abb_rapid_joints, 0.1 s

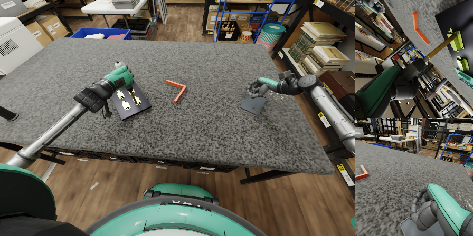R joints 39 46 -26 75 82 -53 0, 610 -286 56, -3 51 -86, 99 11 3, 0, tips 18 40 106, 19 53 107, 7 45 63, -10 43 56, -22 42 51. L joints 3 52 -9 120 -1 -23 -42, 580 301 186, 90 44 -7, -43 90 12, 0, tips 34 -64 103, 20 -39 66, 6 -38 66, -9 -34 62, -22 -32 59. Torso joints 231. Base. Camera 137 9 509, 55 7 -83, 10 -99 -1
T_ROB_R: MoveAbsJ [39.1,45.7,-25.5,74.7,81.7,-53.3,0.0], vmax, fine, tool0;
T_ROB_R: g_MoveTo 0.0;
T_ROB_R: Set_thumb [17.8,40.4,105.6];
T_ROB_R: Set_index [19.4,53.3,107.4];
T_ROB_R: Set_middle [6.6,44.6,63.3];
T_ROB_R: Set_ring [-10.0,42.6,56.4];
T_ROB_R: Set_little [-21.6,41.8,51.1];
T_ROB_L: MoveAbsJ [3.3,51.7,-9.2,120.5,-1.4,-23.4,-42.0], vmax, fine, tool0;
T_ROB_L: g_MoveTo 0.0;
T_ROB_L: Set_thumb [34.4,-64.3,102.7];
T_ROB_L: Set_index [20.1,-39.4,66.0];
T_ROB_L: Set_middle [5.9,-38.1,66.1];
T_ROB_L: Set_ring [-9.4,-34.1,61.9];
T_ROB_L: Set_little [-22.2,-32.4,59.0];
Set_torso [231.0];
Set_base [0.0,0.0,0.0];

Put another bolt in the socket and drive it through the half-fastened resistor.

T_ROB_R: MoveAbsJ [33.6,43.7,-19.7,77.7,91.2,-51.7,1.8], vmax, fine, tool0;
T_ROB_R: g_MoveTo 0.3;
T_ROB_R: Set_thumb [18.5,44.5,103.5];
T_ROB_R: Set_index [20.0,49.6,105.3];
T_ROB_R: Set_middle [6.6,44.6,63.2];
T_ROB_R: Set_ring [-10.1,43.0,56.6];
T_ROB_R: Set_little [-21.3,41.9,51.1];
T_ROB_L: MoveAbsJ [7.0,54.9,-10.6,123.4,2.6,-27.2,-41.6], vmax, fine, tool0;
T_ROB_L: Set_thumb [34.0,-65.3,102.0];
T_ROB_L: Set_index [20.7,-47.3,58.0];
T_ROB_L: Set_middle [5.5,-45.3,58.8];
T_ROB_L: Set_ring [-10.0,-41.1,54.3];
T_ROB_L: Set_little [-22.2,-41.4,48.0];
Set_base [0.0,0.1,0.0];
